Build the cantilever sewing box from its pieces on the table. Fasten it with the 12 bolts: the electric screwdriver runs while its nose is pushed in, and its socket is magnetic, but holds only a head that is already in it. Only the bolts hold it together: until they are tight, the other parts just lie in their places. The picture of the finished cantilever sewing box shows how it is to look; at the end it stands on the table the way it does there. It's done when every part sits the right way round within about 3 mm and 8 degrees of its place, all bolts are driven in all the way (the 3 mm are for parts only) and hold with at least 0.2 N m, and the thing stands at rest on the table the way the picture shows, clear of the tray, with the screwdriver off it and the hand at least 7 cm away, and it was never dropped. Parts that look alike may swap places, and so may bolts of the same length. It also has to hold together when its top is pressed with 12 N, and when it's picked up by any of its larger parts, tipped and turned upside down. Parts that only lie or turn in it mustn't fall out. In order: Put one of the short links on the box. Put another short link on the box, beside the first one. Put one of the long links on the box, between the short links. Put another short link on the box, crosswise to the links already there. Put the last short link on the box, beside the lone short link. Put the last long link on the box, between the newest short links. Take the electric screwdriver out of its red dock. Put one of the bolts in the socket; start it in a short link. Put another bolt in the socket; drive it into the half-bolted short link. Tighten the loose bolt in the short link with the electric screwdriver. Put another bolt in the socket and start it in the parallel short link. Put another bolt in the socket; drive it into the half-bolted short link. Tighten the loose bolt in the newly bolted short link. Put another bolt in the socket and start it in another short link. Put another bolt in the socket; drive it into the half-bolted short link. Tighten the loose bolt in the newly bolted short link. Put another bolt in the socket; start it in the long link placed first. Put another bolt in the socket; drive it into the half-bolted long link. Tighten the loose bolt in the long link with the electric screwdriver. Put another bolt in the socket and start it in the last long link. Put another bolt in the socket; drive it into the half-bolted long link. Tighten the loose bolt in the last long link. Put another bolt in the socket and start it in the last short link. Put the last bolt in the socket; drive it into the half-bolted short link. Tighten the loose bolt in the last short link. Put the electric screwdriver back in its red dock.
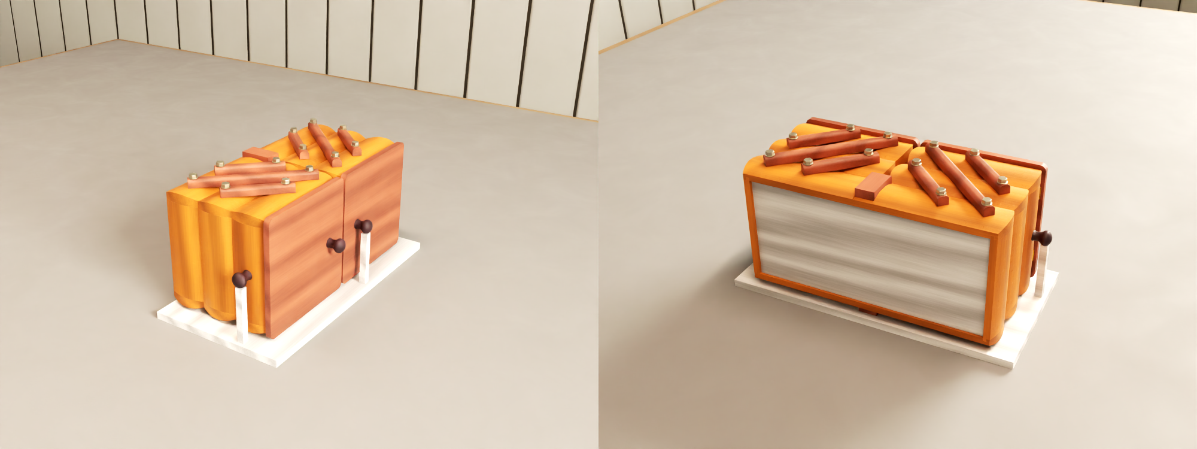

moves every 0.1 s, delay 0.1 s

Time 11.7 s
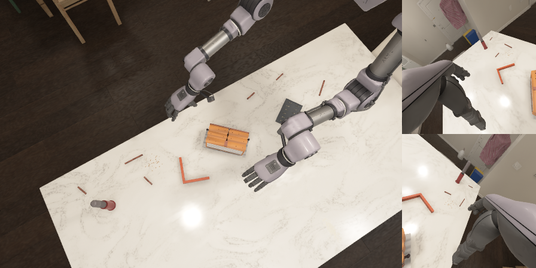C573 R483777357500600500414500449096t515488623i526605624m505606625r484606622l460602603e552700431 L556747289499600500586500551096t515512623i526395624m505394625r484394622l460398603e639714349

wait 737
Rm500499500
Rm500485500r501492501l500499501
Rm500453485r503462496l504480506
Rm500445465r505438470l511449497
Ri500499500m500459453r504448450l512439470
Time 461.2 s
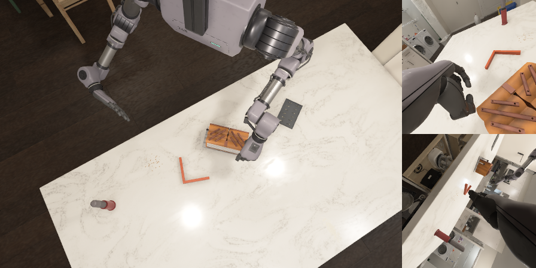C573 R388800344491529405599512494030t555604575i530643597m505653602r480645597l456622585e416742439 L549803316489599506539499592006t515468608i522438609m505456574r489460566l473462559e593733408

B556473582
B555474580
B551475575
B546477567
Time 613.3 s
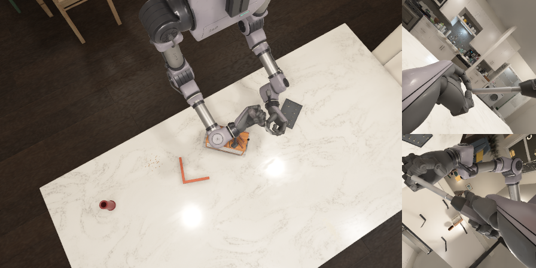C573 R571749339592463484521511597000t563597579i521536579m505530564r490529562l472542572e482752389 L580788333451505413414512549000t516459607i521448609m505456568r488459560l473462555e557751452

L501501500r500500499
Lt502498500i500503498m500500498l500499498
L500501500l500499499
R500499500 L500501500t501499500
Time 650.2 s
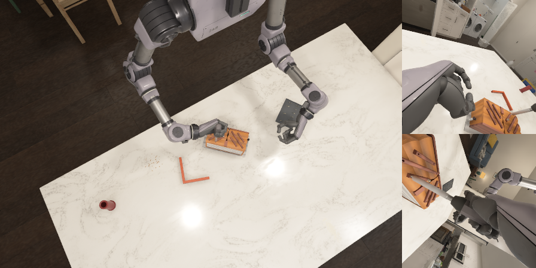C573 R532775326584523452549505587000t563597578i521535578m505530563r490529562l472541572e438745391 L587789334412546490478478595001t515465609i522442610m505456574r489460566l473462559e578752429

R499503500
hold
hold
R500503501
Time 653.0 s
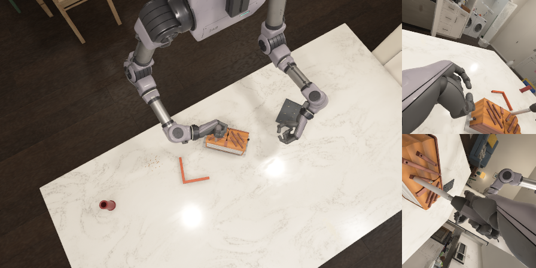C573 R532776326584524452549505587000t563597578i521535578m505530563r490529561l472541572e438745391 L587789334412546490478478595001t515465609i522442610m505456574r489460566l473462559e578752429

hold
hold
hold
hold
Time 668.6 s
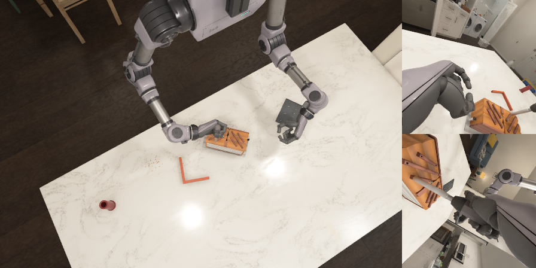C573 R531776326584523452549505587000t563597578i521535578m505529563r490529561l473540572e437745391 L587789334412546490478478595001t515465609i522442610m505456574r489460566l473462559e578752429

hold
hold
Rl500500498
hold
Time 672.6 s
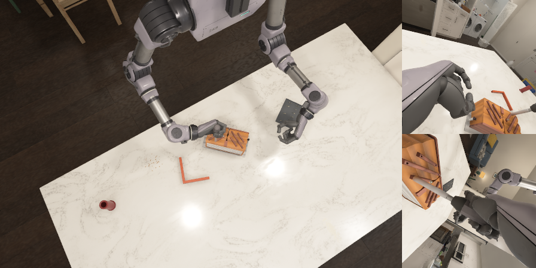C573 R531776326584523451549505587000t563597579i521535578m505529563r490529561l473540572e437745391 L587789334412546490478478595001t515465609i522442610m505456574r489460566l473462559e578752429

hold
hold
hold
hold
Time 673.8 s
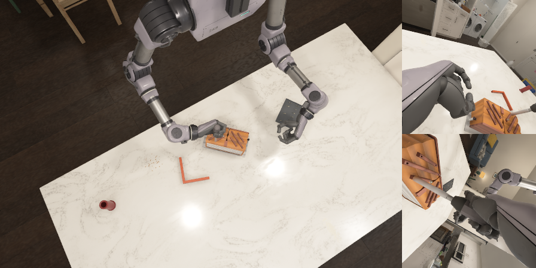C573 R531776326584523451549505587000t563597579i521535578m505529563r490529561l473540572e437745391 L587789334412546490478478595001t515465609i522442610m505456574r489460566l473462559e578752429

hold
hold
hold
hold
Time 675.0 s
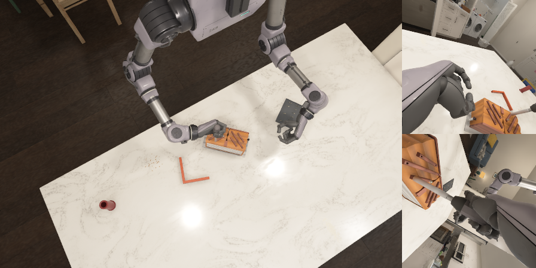C573 R531776326584523451549505587000t563597579i521535578m505529563r490529561l473540572e437745391 L587789334412546490478478595001t515465609i522442610m505456574r489460566l473462559e578752429

hold
hold
hold
hold
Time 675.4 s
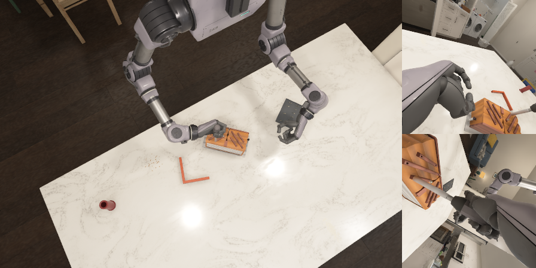C573 R531776326584523451549505587000t563597579i521535578m505529563r490529561l473540572e437745391 L587789334412546490478478595001t515465609i522442610m505456574r489460566l473462559e578752429

hold
hold
hold
hold
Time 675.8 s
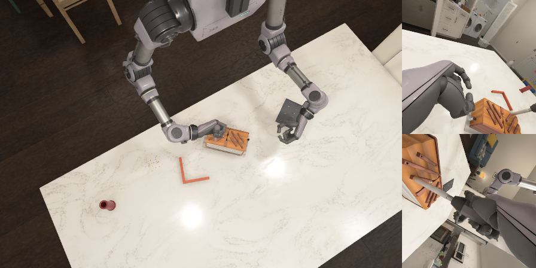C573 R531776326584523451549505587000t563597579i521535578m505529563r490529561l473540572e437745391 L587789334412546490478478595001t515465609i522442610m505456574r489460566l473462559e578752429

hold
hold
hold
hold
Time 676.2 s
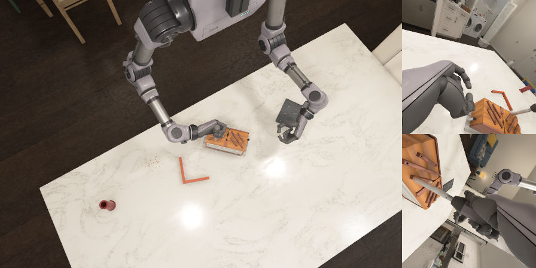C573 R531776326584523451549505587000t563597579i521535578m505529563r490529561l473540572e437745391 L587789334412546490478478595001t515465609i522442610m505456574r489460566l473462559e578752429

hold
hold
R498503501
hold
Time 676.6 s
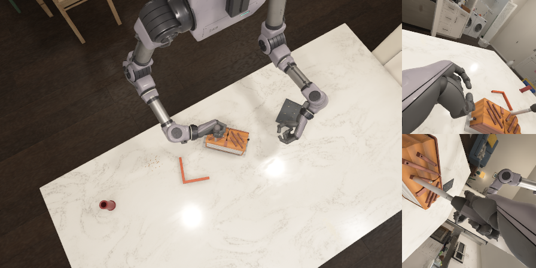C573 R531776326584523451549505587000t563597579i521535578m505529563r490529561l473540572e437745391 L587789334412546490478478595001t515465609i522442610m505456574r489460566l473462559e578752429

hold
R498503501
hold
hold
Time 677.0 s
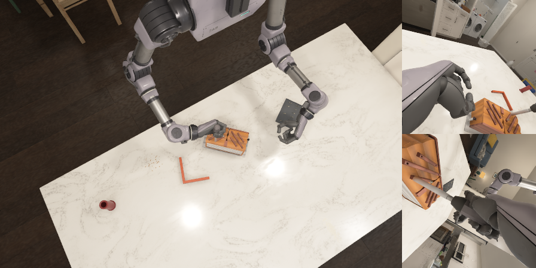C573 R531776326584522451549505587000t563597579i521535578m505529563r490529561l473540572e437745391 L587789334412546490478478595001t515465609i522442610m505456574r489460566l473462559e578752429

R498503501
hold
hold
hold
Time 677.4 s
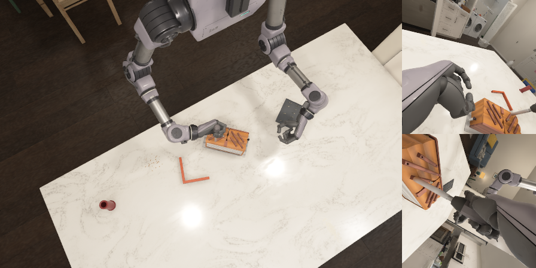C573 R531776326585523452549505587000t563597579i521535579m505529563r490529560l473540572e437745391 L587789334412546490478478595001t515465609i522442610m505456574r489460566l473462559e578752429

hold
hold
hold
hold
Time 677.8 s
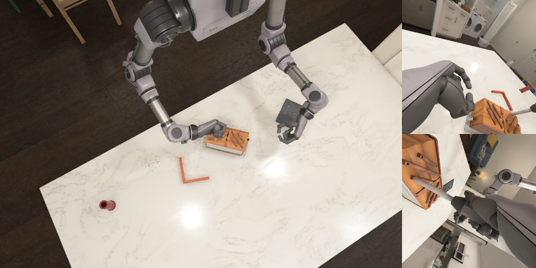C573 R531776326584523451549505587000t563597579i521535579m505529563r490529560l473540572e437745391 L587789334412546490478478595001t515465609i522442610m505456574r489460566l473462559e578752429

hold
hold
hold
hold
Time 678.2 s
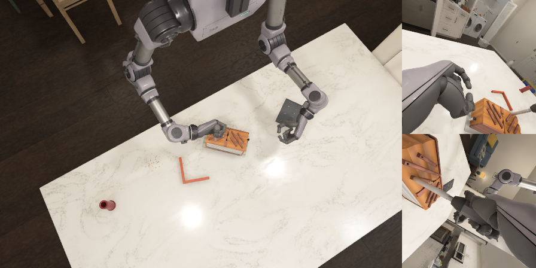C573 R531776326584523451549505587000t563597579i521535579m505529563r490529560l473540572e437745391 L587789334412546490478478595001t515465609i522442610m505456574r489460566l473462559e578752429

hold
hold
hold
hold
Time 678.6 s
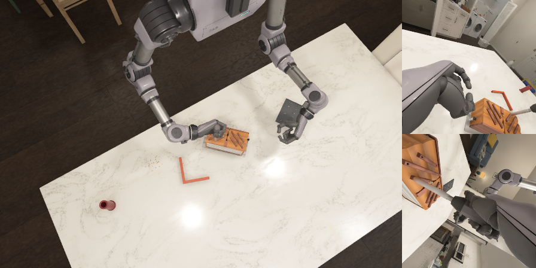C573 R531776326584523451549505587000t563597579i521535579m505529563r490529560l473540572e437745392 L587789334412546490478478595001t515465609i522442610m505456574r489460566l473462559e578752429

hold
hold
hold
hold
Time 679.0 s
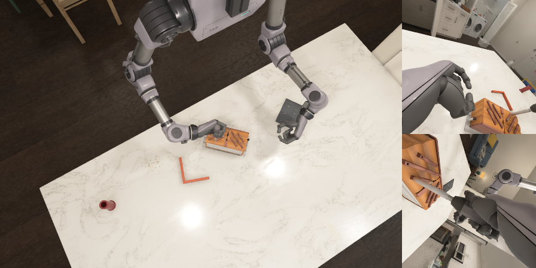C573 R531776326584523451549505587000t563597579i521535579m505529563r490529560l473540572e437745392 L587789334412546490478478595001t515465609i522442610m505456574r489460566l473462559e578752429

hold
hold
hold
hold
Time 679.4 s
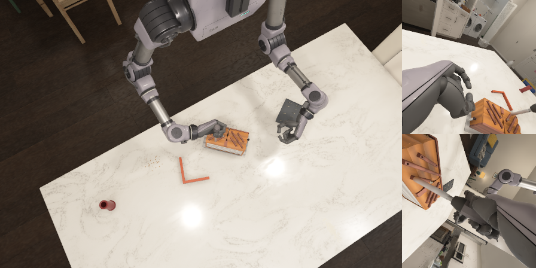C573 R531776326584523451549505587000t563597579i521535579m505529563r490529560l473540572e437745392 L587789334412546490478478595001t515465609i522442610m505456574r489460566l473462559e578752429

hold
hold
hold
hold
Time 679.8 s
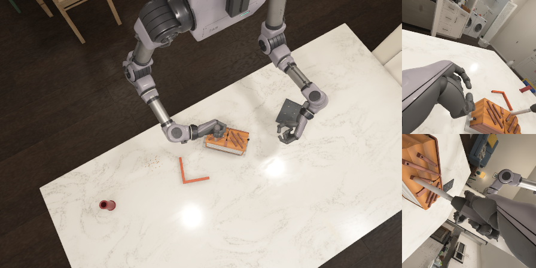C573 R531776326584523451549505587000t563597579i521535579m505529563r490529560l473540572e437745392 L587789334412546490478478595001t515465609i522442610m505456574r489460566l473462559e578752429

hold
hold
hold
hold
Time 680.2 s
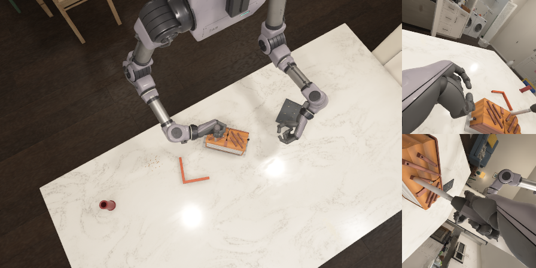C573 R531776326584523451549505587000t563597579i521535579m505529563r490529560l473540572e437745392 L587789334412546490478478595001t515465609i522442610m505456574r489460566l473462559e578752429

hold
hold
hold
hold
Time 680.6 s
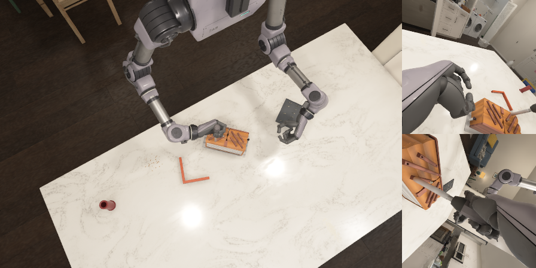C573 R531776326584523451549505587000t563597579i521535579m505529563r490529560l473540572e437745392 L587789334412546490478478595001t515465609i522442610m505456574r489460566l473462559e578752429

hold
hold
hold
hold
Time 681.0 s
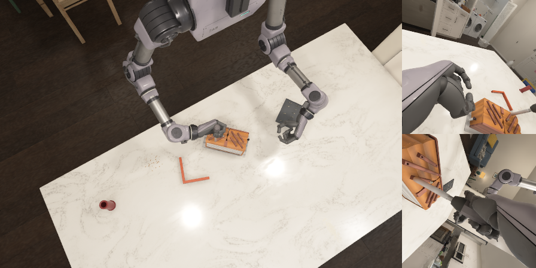C573 R531776326584523451549505587000t563597579i521535579m505529563r490529560l473540572e437745392 L587789334412546490478478595001t515465609i522442610m505456574r489460566l473462559e578752429

hold
hold
hold
hold
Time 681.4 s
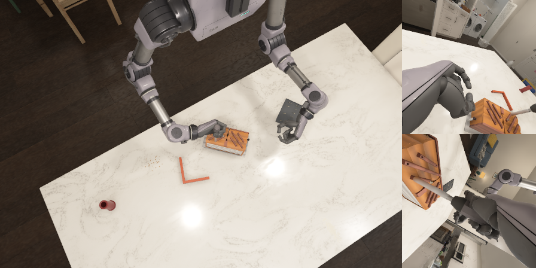C573 R531776326584523451549505587000t563597579i521535579m505529563r490529560l473540572e437745392 L587789334412546490478478595001t515465609i522442610m505456574r489460566l473462559e578752429

hold
hold
hold
hold
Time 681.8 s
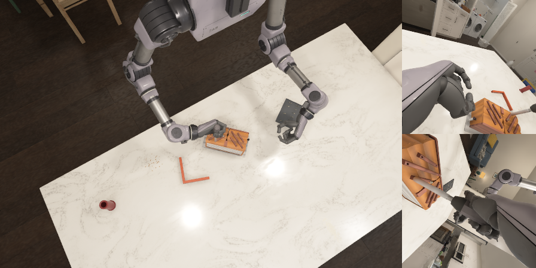C573 R531776326584523451549505587000t563597579i521535579m505529563r490529560l473540572e437745392 L587789334412546490478478595001t515465609i522442610m505456574r489460566l473462559e578752429

hold
hold
hold
hold
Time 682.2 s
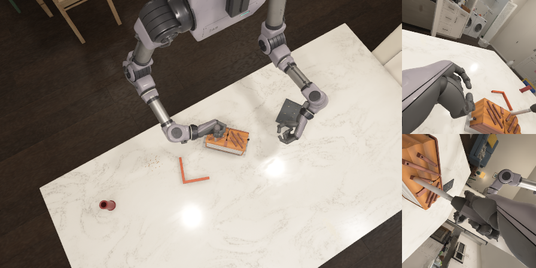C573 R531776326584523451549505587000t563597579i521535579m505529563r490529560l473540572e437745392 L587789334412546490478478595001t515465609i522442610m505456574r489460566l473462559e578752429

hold
hold
hold
hold
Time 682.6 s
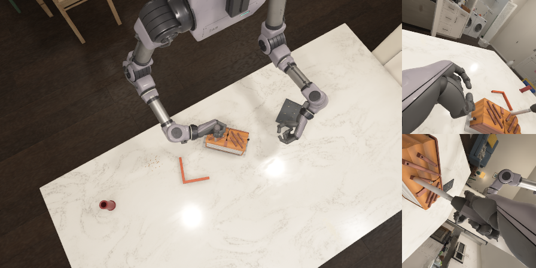C573 R531776326584523451549505587000t563597579i521535579m505529563r490529560l473540572e437745392 L587789334412546490478478595001t515465609i522442610m505456574r489460566l473462559e578752429

hold
hold
hold
hold
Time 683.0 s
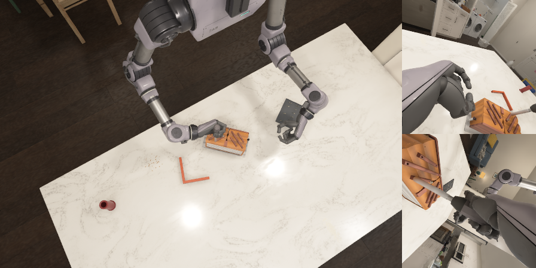C573 R531776326584523451549505587000t563597579i521535579m505529563r490529560l473540572e437745392 L587789334412546490478478595001t515465609i522442610m505456574r489460566l473462559e578752429

hold
R498504500
hold
hold
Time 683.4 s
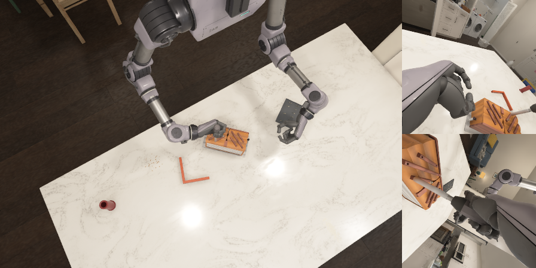C573 R530777326584523451549505587000t563597579i521535578m505529563r490529560l473540572e437745391 L587789334412546490478478595001t515465609i522442610m505456574r489460566l473462559e578752429

hold
hold
hold
hold
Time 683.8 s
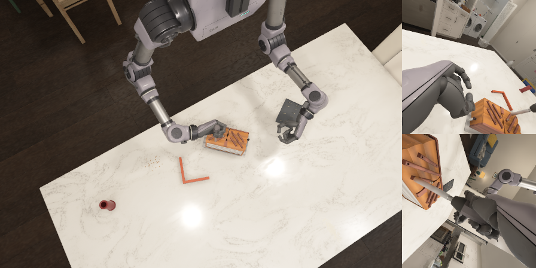C573 R530777326584523451549505587000t563597579i521535578m505529563r490529560l473540572e437745391 L587789334412546490478478595001t515465609i522442610m505456574r489460566l473462559e578752429

hold
hold
hold
hold
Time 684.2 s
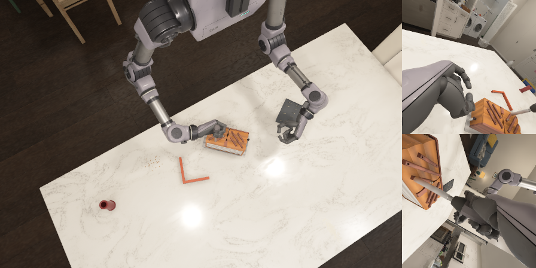C573 R530777326584523451549505587000t563597579i521535578m505529563r490529560l473540572e437745391 L587789334412546490478478595001t515465609i522442610m505456574r489460566l473462559e578752429

hold
hold
hold
hold
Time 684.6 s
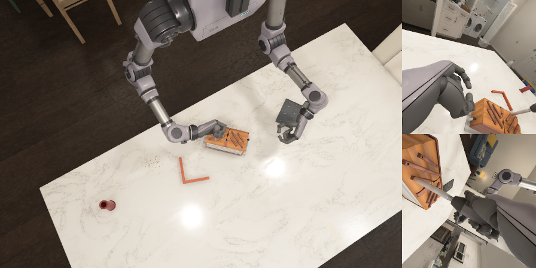C573 R530777326584523451549505587000t563597579i521535578m505529563r490529560l473540572e437745391 L587789334412546490478478595001t515465609i522442610m505456574r489460566l473462559e578752429

hold
hold
hold
hold
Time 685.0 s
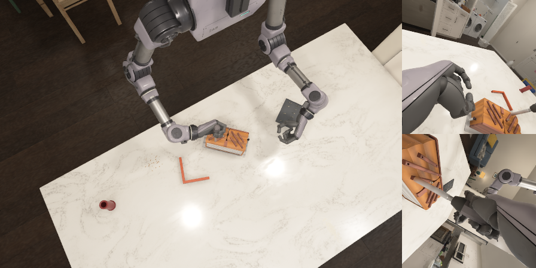C573 R530777326584523451549505587000t563597579i521535578m505529563r490529560l473540572e437745391 L587789334412546490478478595001t515465609i522442610m505456574r489460566l473462559e578752429

hold
hold
hold
hold
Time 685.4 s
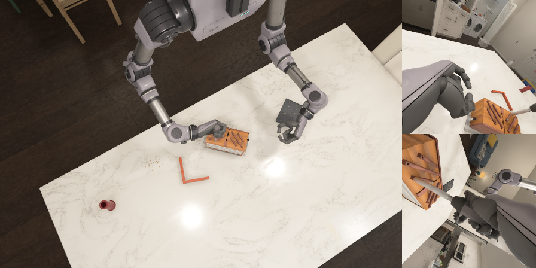C573 R530777326584523451549505587000t563597579i521535578m505529563r490529560l473540572e437745391 L587789334412546490478478595001t515465609i522442610m505456574r489460566l473462559e578752429

hold
hold
hold
hold
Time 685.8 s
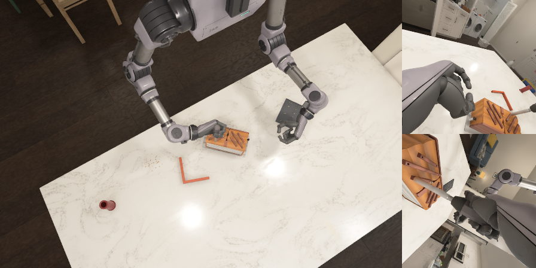C573 R530777326584523451549505587000t563597579i521535578m505529563r490529560l473540572e437745391 L587789334412546490478478595001t515465609i522442610m505456574r489460566l473462559e578752429

hold
hold
hold
hold
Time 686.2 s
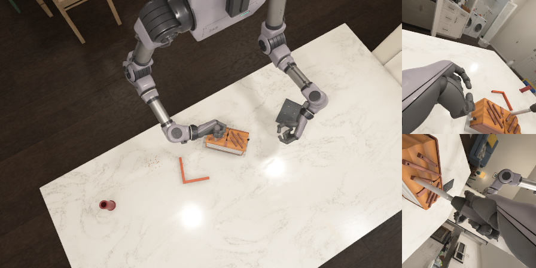C573 R530777326584523451549505587000t563597579i521535578m505529563r490529560l473540572e437745391 L587789334412546490478478595001t515465609i522442610m505456574r489460566l473462559e578752429

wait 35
R498503501499499501500
R498503501499496501500
R498499502499495501500
R497487501
R497481501
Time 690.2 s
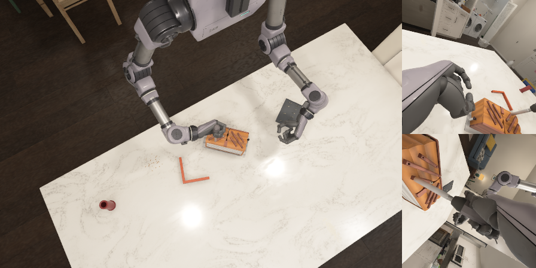C573 R531776326586523455545505589000t562597579i521535578m505529563r490529560l473540572e437745390 L587789334412546490478478595001t515465609i522442610m505456574r489460566l473462559e578752429

R498484500
hold
hold
hold
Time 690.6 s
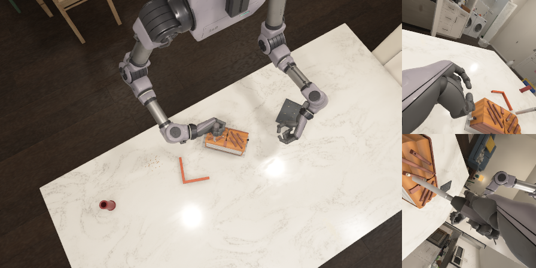C573 R530771326586523455545506589000t563597579i521535578m505529563r490529560l473540572e434744389 L587789334412546490478478595001t515465609i522442610m505456574r489460566l473462559e578752429

hold
hold
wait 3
R501501500
R501503500
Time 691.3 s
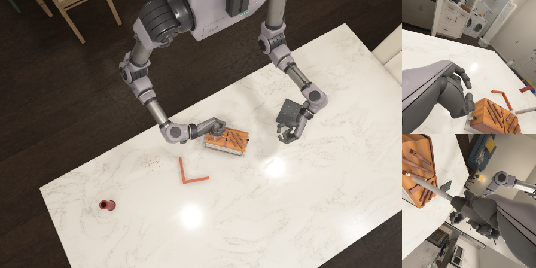C573 R530771326586523455545506589000t563597579i521535578m505529563r490529560l473540572e435744389 L586789334412546490478478595001t515465609i522442610m505456574r489460566l473462559e578752429

R501504500
R501504500
R501503500
hold
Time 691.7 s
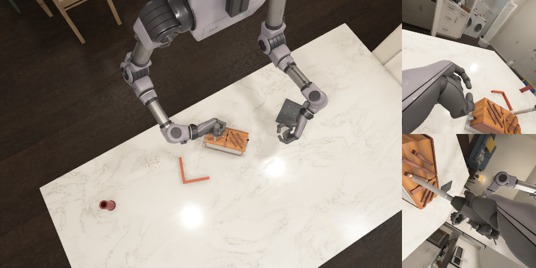C573 R530773327586523455545506589000t563597579i521535578m505529563r490529560l473540572e436744389 L587789334412546490478478595001t515465609i522442610m505456574r489460566l473462559e578752429

hold
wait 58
R500500500
R500503500
R501506500
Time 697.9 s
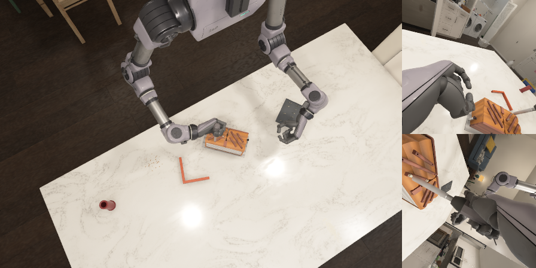C573 R531773327586523455545506589000t563597579i521535578m505529563r490529560l473540572e436744390 L586789334412546490478478595001t515465609i522442610m505456574r489460566l473462559e578752429

R501506500
R501504500
R500503500
R500504500
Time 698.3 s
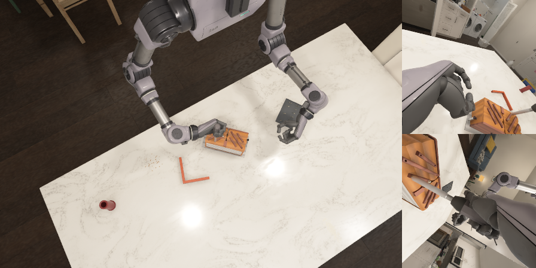C573 R531775327586523455545506589000t563597578i521535578m505529563r490529560l473540572e437745390 L587789334412546490478478595001t515465609i522442610m505456574r489460566l473462559e578752429

R499504500
R499504501
R499504501
R499505501
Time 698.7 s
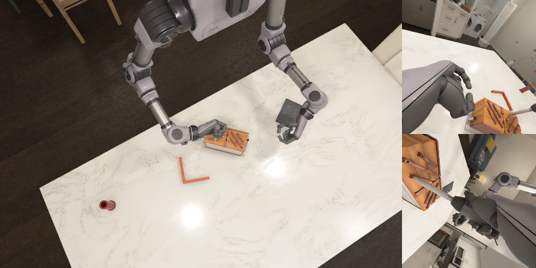C573 R531776326586523455545506589000t563597579i521535578m505529563r490529560l473540572e437745390 L586789334412546490478478595001t515465609i522442610m505456574r489460566l473462559e578752429

hold
hold
hold
R499503501
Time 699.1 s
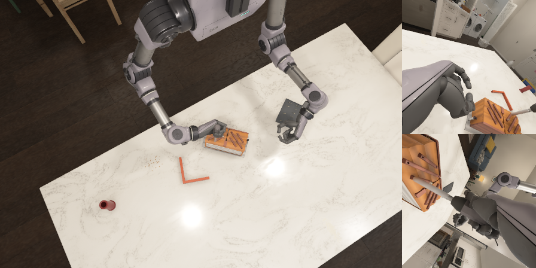C573 R531776327586524456544506589000t563597578i521535578m505529563r490529561l473541572e438745390 L587789334412546490478478595001t515465609i522442610m505456574r489460566l473462559e578752429

hold
R499503500i500500495
R499503500
R499504500
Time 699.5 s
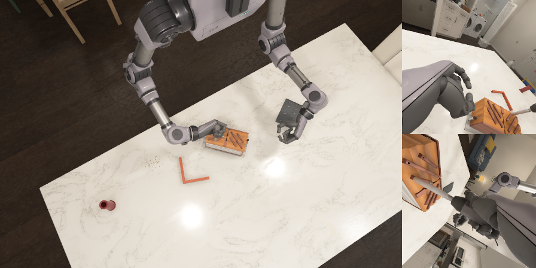C573 R531777326586524455545506589000t563597578i521534578m505529563r490529560l473540572e438745389 L587789334412546490478478595001t515465609i522442610m505456574r489460566l473462559e578752429

hold
hold
R500503501
hold
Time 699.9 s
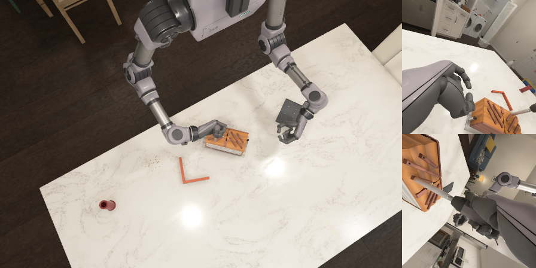C573 R531777326586524455545506589000t563597578i521534578m505529563r490529560l473540572e438745390 L587789334412546490478478595001t515465609i522442610m505456574r489460566l473462559e578752429

R499503501
hold
hold
hold
